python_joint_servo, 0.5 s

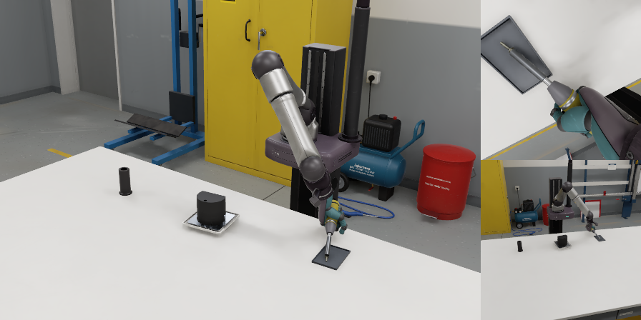R joints -7 51 38 106 -6 38 108, 321 349 38, -46 74 -48, 3 -53 -85, 0, tips 35 62 104, 20 34 73, 6 36 75, -9 28 70, -20 28 69. Torso joints 629. Base. Camera 1727 956 880, -74 -55 -38, -60 80 1
arm.servo_j([-0.115, 0.890, 0.667, 1.849, -0.107, 0.664, 1.883])
arm.gripper.move(0.000)
arm.move_thumb(0.035, 0.062, 0.104)
arm.move_index(0.020, 0.034, 0.073)
arm.move_middle(0.006, 0.036, 0.075)
arm.move_ring(-0.009, 0.028, 0.070)
arm.move_little(-0.020, 0.028, 0.069)
torso.move(0.629)
base.move(0.000, 0.000, 0.000)

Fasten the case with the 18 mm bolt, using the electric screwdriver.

arm.servo_j([-0.125, 0.899, 0.657, 1.822, -0.111, 0.678, 1.884])
arm.move_thumb(0.034, 0.073, 0.098)
arm.move_index(0.021, 0.044, 0.053)
arm.move_middle(0.005, 0.043, 0.051)
arm.move_ring(-0.011, 0.039, 0.049)
arm.move_little(-0.023, 0.041, 0.047)
